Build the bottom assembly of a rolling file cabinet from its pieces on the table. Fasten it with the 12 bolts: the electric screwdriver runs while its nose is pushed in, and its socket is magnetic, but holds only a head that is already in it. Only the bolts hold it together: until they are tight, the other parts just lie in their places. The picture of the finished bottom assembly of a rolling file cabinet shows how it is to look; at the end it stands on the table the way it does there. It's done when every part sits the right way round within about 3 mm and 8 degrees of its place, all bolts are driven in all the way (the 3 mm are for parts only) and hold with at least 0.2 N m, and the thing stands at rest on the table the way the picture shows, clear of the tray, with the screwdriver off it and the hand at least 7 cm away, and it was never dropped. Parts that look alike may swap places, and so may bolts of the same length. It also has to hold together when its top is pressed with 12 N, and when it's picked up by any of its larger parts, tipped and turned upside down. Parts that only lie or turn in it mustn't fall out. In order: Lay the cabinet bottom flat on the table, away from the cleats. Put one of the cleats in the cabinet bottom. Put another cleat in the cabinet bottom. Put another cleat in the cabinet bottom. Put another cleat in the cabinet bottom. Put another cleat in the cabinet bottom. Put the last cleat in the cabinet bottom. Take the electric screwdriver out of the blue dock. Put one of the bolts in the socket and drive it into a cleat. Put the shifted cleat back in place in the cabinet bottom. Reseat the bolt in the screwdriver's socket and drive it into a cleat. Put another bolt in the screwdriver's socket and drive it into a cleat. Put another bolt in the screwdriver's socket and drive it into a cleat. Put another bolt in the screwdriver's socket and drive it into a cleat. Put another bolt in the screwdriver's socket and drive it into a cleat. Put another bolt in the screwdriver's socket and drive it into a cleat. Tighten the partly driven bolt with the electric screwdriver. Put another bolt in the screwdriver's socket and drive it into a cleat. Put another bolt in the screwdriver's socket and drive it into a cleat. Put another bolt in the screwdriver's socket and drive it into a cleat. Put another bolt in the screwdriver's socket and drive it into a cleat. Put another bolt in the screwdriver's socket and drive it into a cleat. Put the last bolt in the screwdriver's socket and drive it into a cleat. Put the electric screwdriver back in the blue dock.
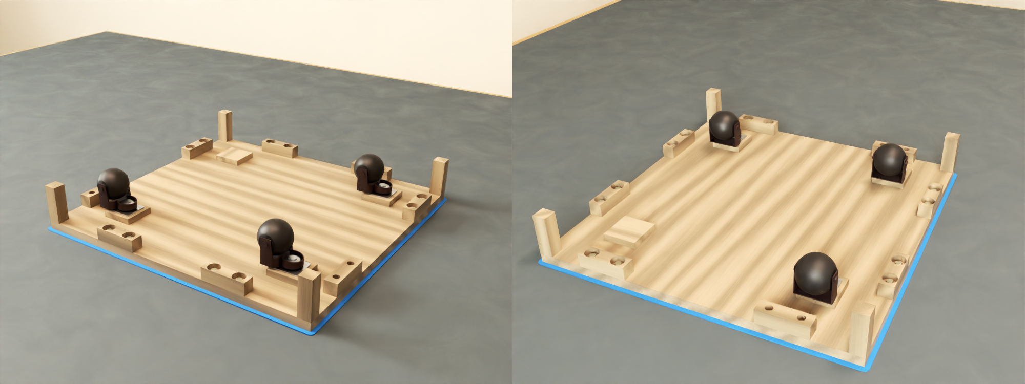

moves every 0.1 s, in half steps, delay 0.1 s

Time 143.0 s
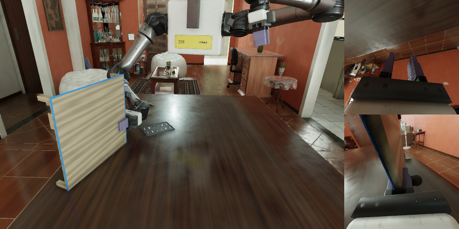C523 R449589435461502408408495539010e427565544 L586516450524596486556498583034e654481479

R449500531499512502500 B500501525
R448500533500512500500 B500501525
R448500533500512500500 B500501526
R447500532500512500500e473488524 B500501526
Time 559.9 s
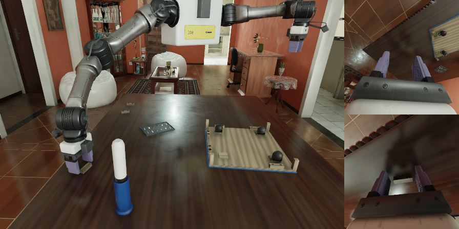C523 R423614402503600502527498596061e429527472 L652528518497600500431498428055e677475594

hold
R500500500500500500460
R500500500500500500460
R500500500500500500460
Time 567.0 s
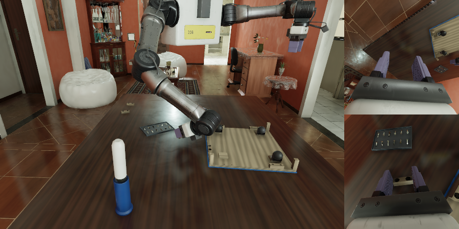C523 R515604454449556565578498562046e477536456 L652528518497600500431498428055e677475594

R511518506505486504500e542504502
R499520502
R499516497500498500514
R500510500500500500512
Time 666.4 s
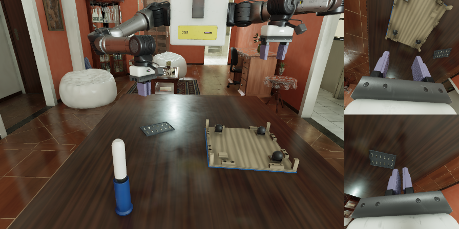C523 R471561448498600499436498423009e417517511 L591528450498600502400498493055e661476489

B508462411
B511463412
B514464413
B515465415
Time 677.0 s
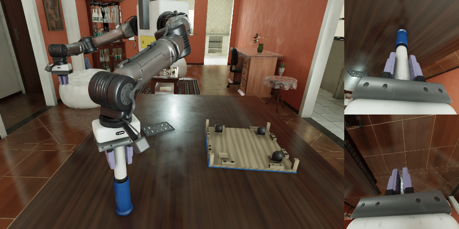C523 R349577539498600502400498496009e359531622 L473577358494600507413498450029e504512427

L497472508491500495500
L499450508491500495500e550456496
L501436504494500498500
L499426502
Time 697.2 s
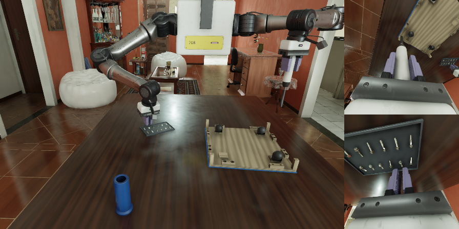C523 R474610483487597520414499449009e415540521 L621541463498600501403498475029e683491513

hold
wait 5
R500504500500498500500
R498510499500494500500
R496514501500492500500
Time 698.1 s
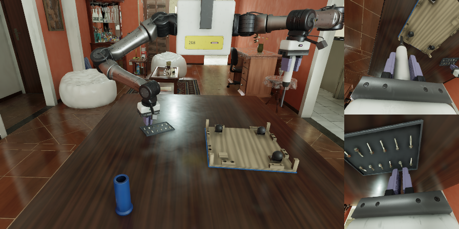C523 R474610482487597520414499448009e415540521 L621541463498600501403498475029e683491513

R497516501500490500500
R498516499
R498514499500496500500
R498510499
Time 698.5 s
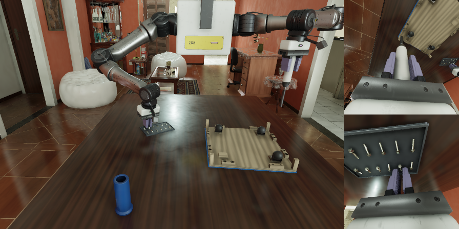C523 R473614482486597519417499444009e416541521 L621541463498600501403498475029e683491513

R500506500
hold
R501502498500500500491
hold
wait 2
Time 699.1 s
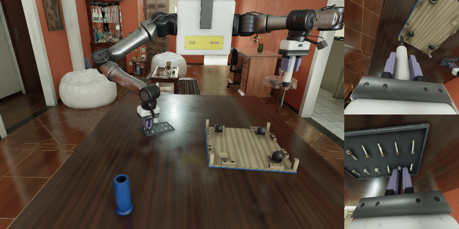C523 R473614482485597519418499443009e416541521 L621541463498600501403498475029e683491513

hold
hold
hold
hold
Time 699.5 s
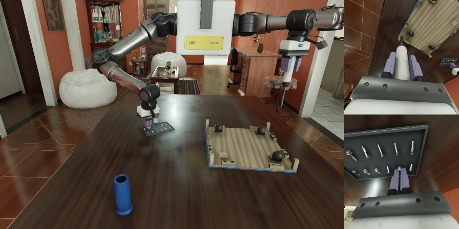C523 R473614482485597519418499443002e416541521 L621541463498600501403498475029e683491513

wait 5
R501498503
R499488502
R497474501
R498468499
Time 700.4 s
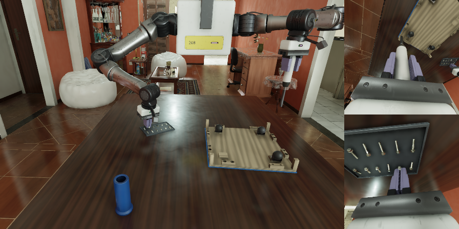C523 R473613483485597519418499443002e416541521 L621541463498600501403498475029e683491513

R498470499
R500482500
hold
R500500500
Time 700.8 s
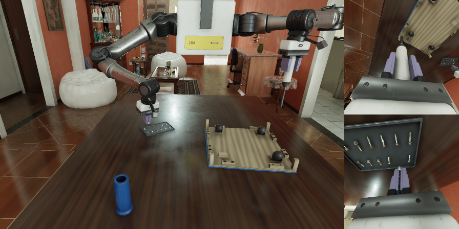C523 R472608483485597519418499443002e414539521 L621541463498600501403498475029e683491513

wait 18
L498498499
R510490491498488499500 L482500496
R524478481498472499500 L462500493500502500500
R536466464495456496500 L436502490500506500500
R543462454494444492500 L414506492500508500500
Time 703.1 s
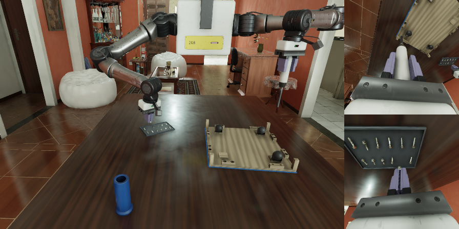C523 R476605480484597516426499433002e415539519 L616541462498600501403498476029e681491511

R547464449489440483500 L401506493500506500500
R552470448485444476500 L399504493500506500500e436492429
R554476449481452464500 L398500488500506500500
R553482451480460453500 L399500486499508502500
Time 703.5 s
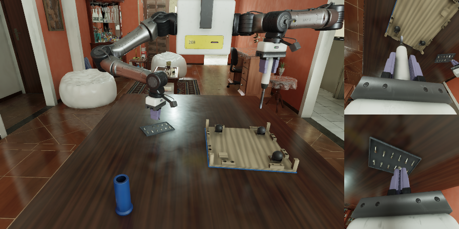C523 R486598470493600503458499409002e419537513 L596542460498600501402498480029e670490497

R549490457481470445500 L398504488499508502500e422498439
R545492463483480439500 L399504493500508500500
R544494464484486435500 L397504492500506500500
R543494462483490433500 L396506489500506500500e409502452
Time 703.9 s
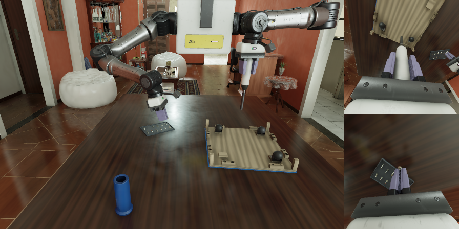C523 R496595462532594492477499403002e417536515 L575543458498600501401498486029e654489484

R541498466483494433500e493530525 L394506489500506500500
R540502471486496432500 L395506491500508500500
R537502473487498432500 L394502493499508502500
R534506474489500435500 L396504489499508502500e402502472
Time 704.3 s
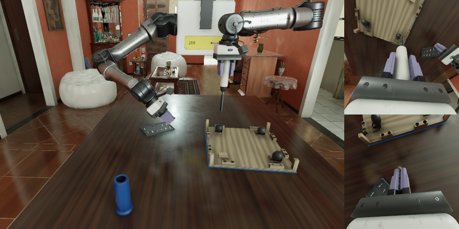C523 R504594456571568486482498402002e417542520 L554545456498600502400498490029e634490475

R530506481491502446500e540576533 L396502488500506500500
R522506484493502459500 L401504487500506500500
R511504491496500475500 L400506489500508500500e401508491
L398502490499508502500
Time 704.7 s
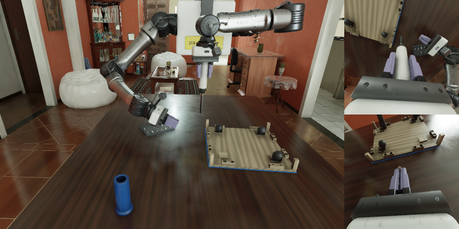C523 R509595452590539482481499402002e424556526 L533546454498600502400498495029e613492470

L404504490497506501500
R498500499 L416502492497506501500
L444504496500504500500
L473508497500502500500
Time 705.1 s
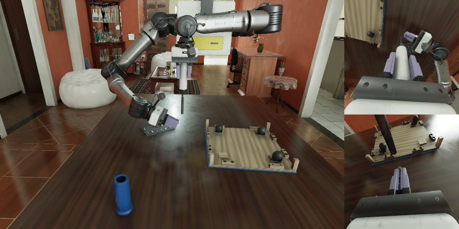C523 R509595452591537482481499402002e425558526 L514547453498600502400498500029e594493470

L492506497
hold
hold
hold
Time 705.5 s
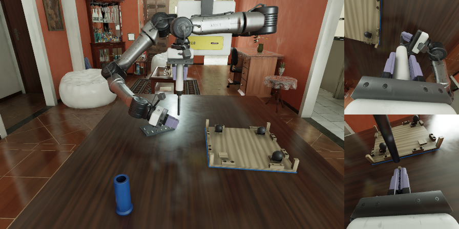C523 R509595452591537482482499402002e425558526 L512548452498600502400498500029e590495471

hold
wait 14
L500500500
L500508500
L499516502e498502499
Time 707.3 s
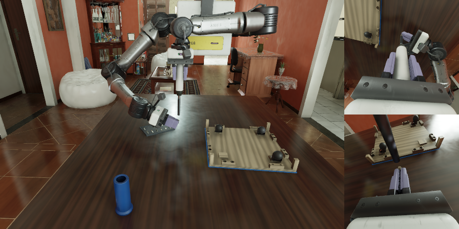C523 R509595452591537482481499402002e425558526 L512548452498600502400498500029e590495471

Re502496501 L499520502
L500518500
R500502500 L503516499
L502504501
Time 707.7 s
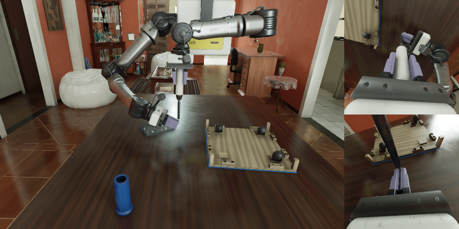C523 R509595452591537482481499402002e426558527 L512553453498600502400498500029e590497470

L500504500
L500504500
R500498500498496499500 L500504500
R500498500498490499500
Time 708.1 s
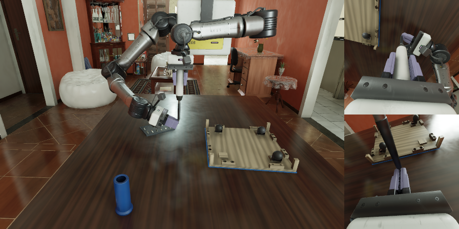C523 R509595452591537483482499402002e425558526 L512553453498600502400498500029e590497470

R501496498500486500500
R499496497501486498500
R499496497501486498500
R498498499500484500500
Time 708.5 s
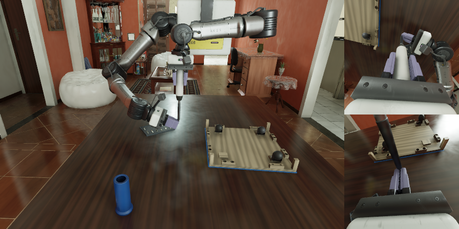C523 R509595452592537491491499400002e427558524 L512553453498600502400498500029e590497470

R500496500500484500500
R501496498499486497500
R501498498499486497500
R500498500500486500500
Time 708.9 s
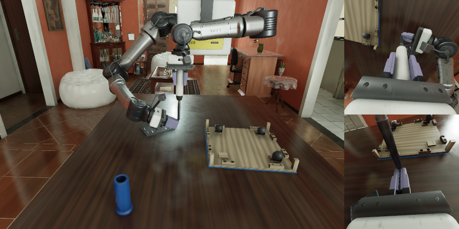C523 R509595452593537501501498400002e429558521 L512553453498600502400498500029e590497470

R500498500500490500500
hold
R498500499
hold
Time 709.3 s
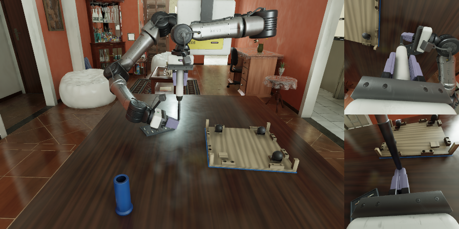C523 R509595452593537506507498400000e431558518 L512553453498600502400498500029e590498470

hold
hold
hold
hold
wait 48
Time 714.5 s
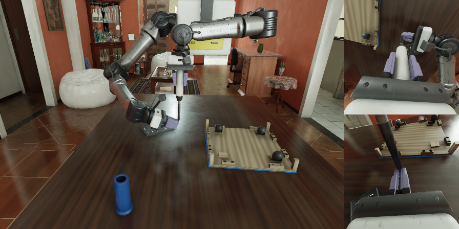C523 R509595452593537506507498400002e431558518 L512554453498600502400498500029e590498470

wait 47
R500500500500500500514
R500500500500500500508
hold
hold
hold
hold
R498500499
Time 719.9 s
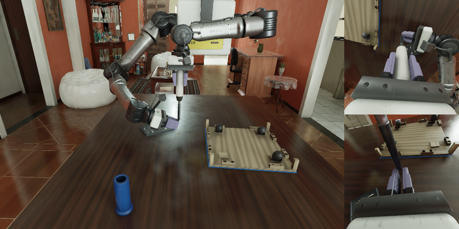C523 R509595452593537506507498400009e431558518 L512554453498600502400498500029e590498470

R482500498
R461498497501502503500
R449496508501512515500
R455494525502524530500
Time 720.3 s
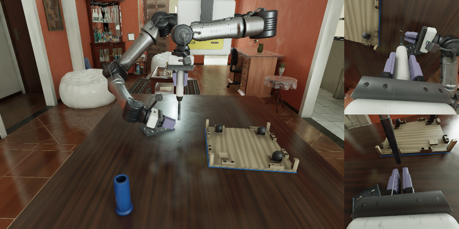C523 R504595451592538505506499400009e429557519 L512554453498600502400498500029e590498470

R463494540504532544500 L514498507
R467494548506538551500 L535498514e538490494
R469496548508540551500 L564498522
R470500549511540548500 L584498531
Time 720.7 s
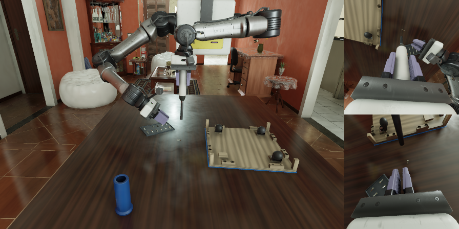C523 R497594459574566487482500402009e415544526 L516553455498600501400498500029e593497470

R473506548515540548500 L599500538e601492501
R473508548519540549500e488490504 L603498538
R474510544522542548500 L596506533e594494509
R474514546526542547500e505522487 L581522528
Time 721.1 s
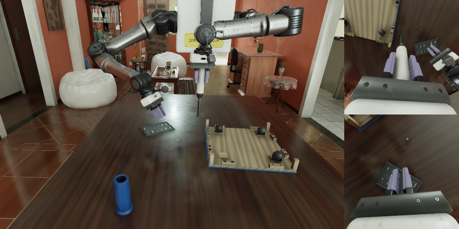C523 R492595469543588479456500410009e409534529 L536554462497600501400497500029e613495470

R477508549529542546500 L556530521e552508509
R477516549534542543500 L530552512
R479516550537542540500 L511552506
R479524550542542538500 L504556501
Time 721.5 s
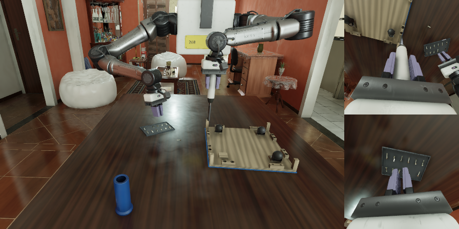C523 R487598479509599491431500427009e411538526 L546562466498600502400498500029e625498472

R482526545539538535500 L503536499
R486530540534532529500 L503516499
R490536528525522519500
R493544514514512509500
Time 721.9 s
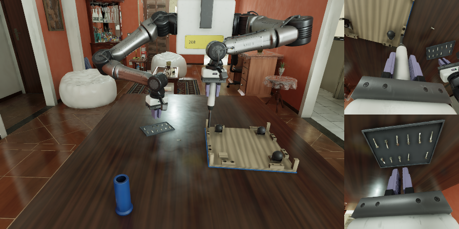C523 R483604487488598516415499447009e417543521 L547568466498600502400498500029e625503472

R497536503
hold
hold
hold
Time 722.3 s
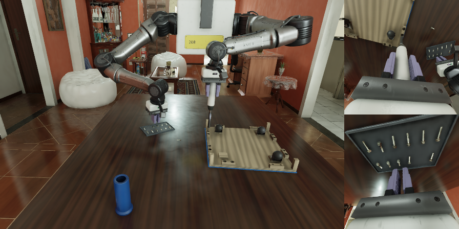C523 R483610488487597520414499449009e419546521 L547568466498600502400498500029e625503472

R500500500
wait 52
R500496500
R503480499500498500500
R508466490500492500500
R523468464500476500500
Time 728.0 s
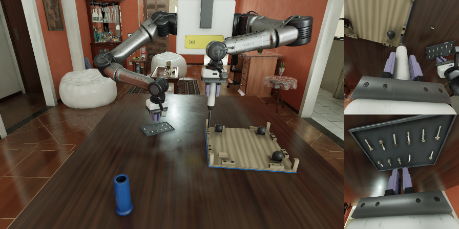C523 R483607488487597520414499448009e419545521 L547568466498600502400498500029e625503472

R539476437500460500500
R551482425500450500500
R555486421500446500500
R554494423500446500500
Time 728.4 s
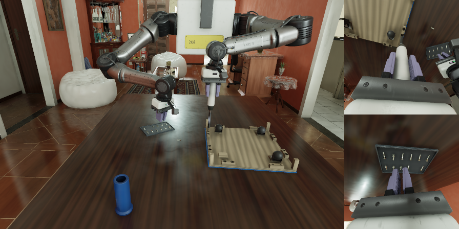C523 R492602476481597515432499426009e426545511 L547568466498600502400498500029e625503472

R553502421500446500500
R555504420500446500500
R554508423498448499500 L500498500
R544516439498458499500
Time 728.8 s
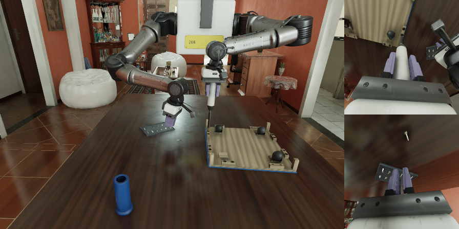C523 R503603460477597508465499406009e439545498 L547568466498600502400498500029e625503472

R531528458500468500500
R516536478
R507538492498494499500
R500524500
